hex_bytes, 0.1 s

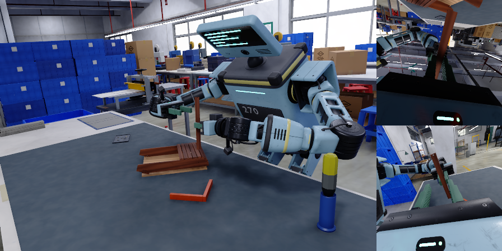R -35 242 1098, 60 1 -80, -80 0 -60, 42. L 22 279 1007, -59 11 80, -81 -12 -58, 15. Base. Camera 513, -2 27 96, 100 8 0

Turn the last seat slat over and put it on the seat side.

8008008008008008009E57E17E88367FA7A079EECB800800800
